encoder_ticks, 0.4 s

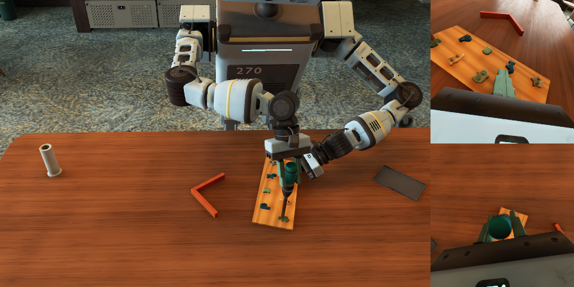R joints 116 9 -85 77 -113 79 -127, 629 18 181, 40 11 -91, 26 -97 0, 33. L joints 78 48 -81 109 -85 25 -44, 446 47 22, 15 -85 -50, -98 -17 -1, 0. Torso joints 386. Base. Camera 1350 -199 893, -78 1 -63, 2 100 0
3371,2154,1086,2920,768,2950,606,33,2932,2592,1126,3294,1076,2329,1548,0,386,0,0,2048

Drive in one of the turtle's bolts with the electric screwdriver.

3367,2151,1082,2913,764,2946,603,0,2933,2587,1115,3282,1063,2338,1558,0,386,0,0,2048
